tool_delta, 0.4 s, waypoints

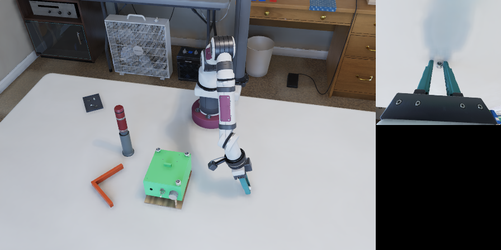R 174 1008 762, 31 95 -2, 7 0 100, 25. Camera 1787, -2 68 73, 100 3 0

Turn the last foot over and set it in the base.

R501499502500496500499
